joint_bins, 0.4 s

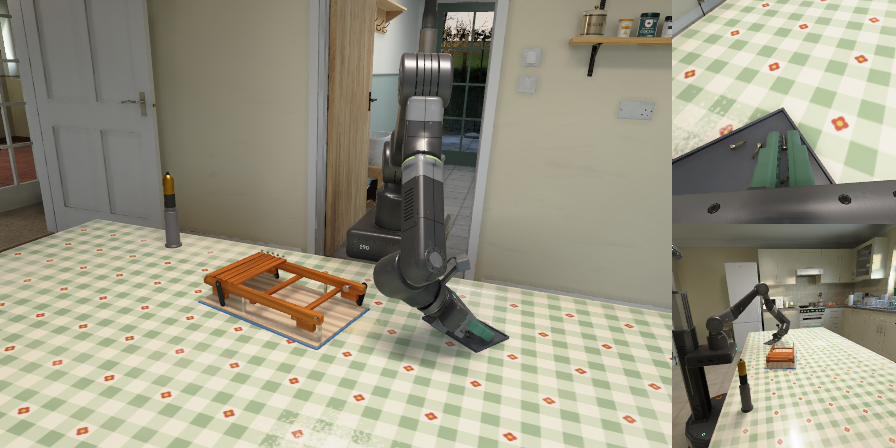R joints -16 64 72 57 72 45, 501 276 18, -38 72 -58, 88 47 0, 6. Torso joints 432. Base. Camera 1383 274 504, -90 -32 -31, -34 94 3

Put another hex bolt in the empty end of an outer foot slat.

130 115 133 122 131 138 0 128 128 128 128
